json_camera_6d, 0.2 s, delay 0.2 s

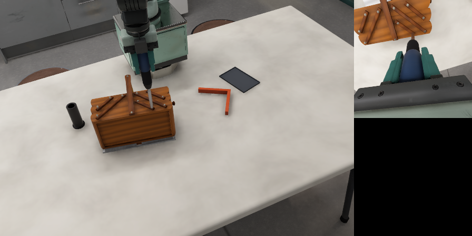R -96 -151 1005, 8 71 70, 98 -18 7, 34. Camera 920, -8 -71 -70
{"arm": {"position": [-0.096, -0.151, 1.005], "rotation": [-0.173, -0.684, 0.708, 0.982, -0.178, 0.068], "gripper": 0.034}}

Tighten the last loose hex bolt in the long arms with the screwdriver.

{"arm": {"position": [-0.096, -0.155, 1.001], "rotation": [-0.173, -0.684, 0.709, 0.982, -0.177, 0.068], "gripper": 0.001}}
